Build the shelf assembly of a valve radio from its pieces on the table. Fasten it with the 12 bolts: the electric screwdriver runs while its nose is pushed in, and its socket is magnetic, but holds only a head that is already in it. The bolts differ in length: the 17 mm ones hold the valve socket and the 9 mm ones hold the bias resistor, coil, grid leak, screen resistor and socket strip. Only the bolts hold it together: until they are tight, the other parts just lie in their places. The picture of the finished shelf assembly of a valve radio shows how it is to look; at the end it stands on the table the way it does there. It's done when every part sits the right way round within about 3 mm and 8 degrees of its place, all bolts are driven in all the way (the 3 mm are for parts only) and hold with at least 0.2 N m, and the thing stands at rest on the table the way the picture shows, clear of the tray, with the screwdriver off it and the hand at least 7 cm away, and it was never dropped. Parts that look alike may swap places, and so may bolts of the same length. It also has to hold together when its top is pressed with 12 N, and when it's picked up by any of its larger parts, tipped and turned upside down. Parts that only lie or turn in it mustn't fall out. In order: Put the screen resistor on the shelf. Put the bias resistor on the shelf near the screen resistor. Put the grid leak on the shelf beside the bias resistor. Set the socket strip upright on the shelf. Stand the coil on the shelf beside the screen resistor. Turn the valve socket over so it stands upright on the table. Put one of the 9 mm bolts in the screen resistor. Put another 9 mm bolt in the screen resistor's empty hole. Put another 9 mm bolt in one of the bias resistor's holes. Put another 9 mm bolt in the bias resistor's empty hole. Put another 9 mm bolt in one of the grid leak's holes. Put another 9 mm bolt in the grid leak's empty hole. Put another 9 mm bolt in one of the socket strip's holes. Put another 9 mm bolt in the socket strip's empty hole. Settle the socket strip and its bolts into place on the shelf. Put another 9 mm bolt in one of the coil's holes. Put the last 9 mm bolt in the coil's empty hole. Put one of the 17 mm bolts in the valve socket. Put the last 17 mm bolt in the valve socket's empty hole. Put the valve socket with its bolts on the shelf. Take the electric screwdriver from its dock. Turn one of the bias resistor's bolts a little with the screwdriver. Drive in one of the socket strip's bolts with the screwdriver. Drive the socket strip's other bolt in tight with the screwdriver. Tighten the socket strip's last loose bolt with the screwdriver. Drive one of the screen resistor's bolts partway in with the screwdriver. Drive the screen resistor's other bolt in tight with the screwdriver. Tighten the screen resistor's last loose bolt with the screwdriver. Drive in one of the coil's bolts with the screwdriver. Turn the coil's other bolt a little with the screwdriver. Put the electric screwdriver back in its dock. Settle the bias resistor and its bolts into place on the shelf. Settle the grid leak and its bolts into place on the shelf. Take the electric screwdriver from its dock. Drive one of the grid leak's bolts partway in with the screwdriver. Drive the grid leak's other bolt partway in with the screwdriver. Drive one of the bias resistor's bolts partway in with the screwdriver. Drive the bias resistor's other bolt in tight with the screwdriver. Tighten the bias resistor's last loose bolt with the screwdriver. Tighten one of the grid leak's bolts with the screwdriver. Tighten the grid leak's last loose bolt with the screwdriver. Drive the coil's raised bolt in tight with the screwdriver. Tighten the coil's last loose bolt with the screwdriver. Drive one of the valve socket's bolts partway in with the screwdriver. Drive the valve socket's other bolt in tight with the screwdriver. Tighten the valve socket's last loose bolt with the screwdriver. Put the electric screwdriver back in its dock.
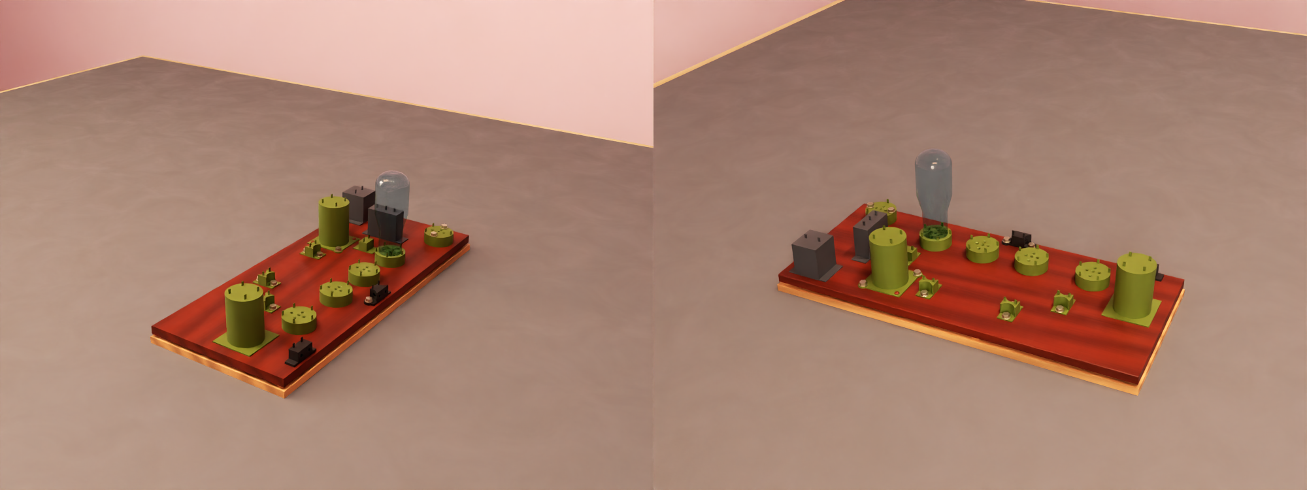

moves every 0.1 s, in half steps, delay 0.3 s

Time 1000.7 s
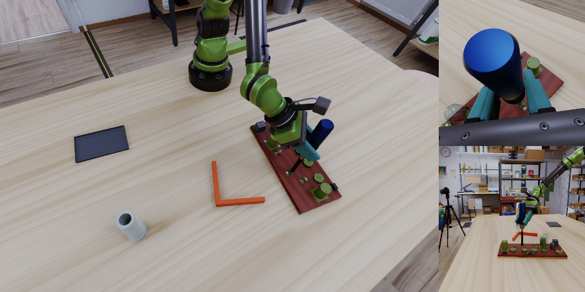C555 R567612329574565483476501403037e513526398

hold
R503502501
R503504501
R502506499
hold
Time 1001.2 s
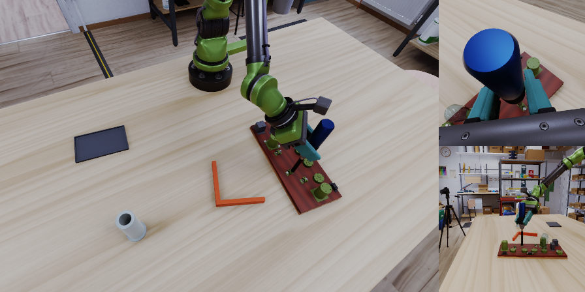C555 R567612329574565483476501403037e513526398

hold
hold
hold
hold
hold
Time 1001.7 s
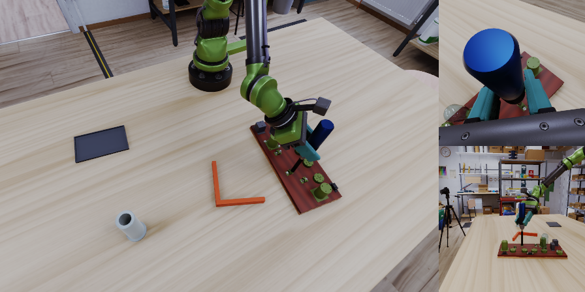C555 R567613329574565483476501403037e513526398

R503504501
R503506501
R504508500
R504510498
hold
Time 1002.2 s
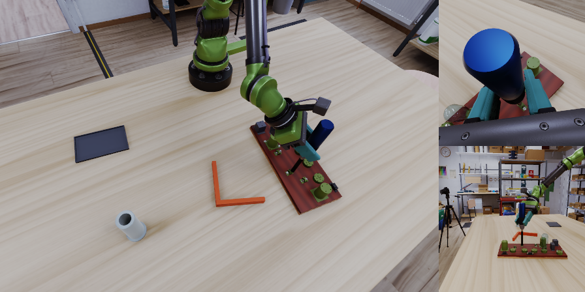C555 R567613329574565483476501403037e513526398

hold
R503508501
hold
hold
hold
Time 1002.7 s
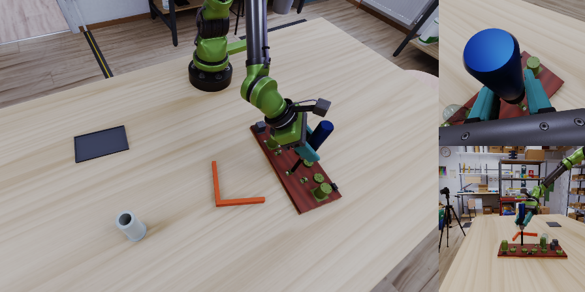C555 R567613329574565483476501403037e513526397

hold
hold
hold
hold
hold
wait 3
